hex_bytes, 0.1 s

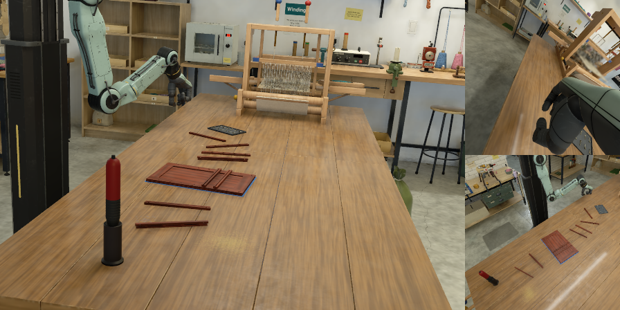R -214 477 2375, 0 100 -1, 46 1 89, 8, tips 22 37 128, 24 76 130, 8 53 90, -13 48 79. Base. Camera 566, 2 28 96, 100 -7 0

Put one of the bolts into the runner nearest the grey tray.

73E86C83D8307F376BF368018197F38007E77FA80B7FF7E2800800800800800800
